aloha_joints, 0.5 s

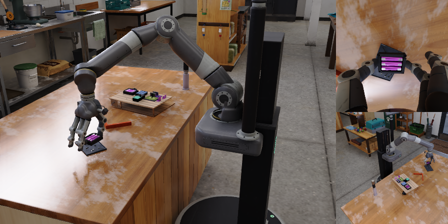R joints 2 42 44 89 -52 73 -47, 591 280 73, 0 1 -100, 24 97 1, 67, tips 0 -47 176, 30 95 176, 0 43 178, -30 94 176. Torso joints 608. Base. Camera -206 1396 751, 34 -86 -39, -93 -36 -2
[0.041, 0.726, 0.769, 1.558, -0.901, 1.271, -0.818, 0.44, 0.000, -0.047, 0.176, 0.030, 0.095, 0.176, 0.000, 0.043, 0.178, -0.030, 0.094, 0.176, 0.608, 0.000, 0.000, 0.000]

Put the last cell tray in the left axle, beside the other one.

[0.232, 0.653, 0.729, 1.628, -0.823, 1.231, -0.707, 0.34, 0.000, -0.042, 0.176, 0.030, 0.094, 0.176, 0.000, 0.034, 0.177, -0.030, 0.094, 0.176, 0.609, 0.000, 0.000, 0.000]
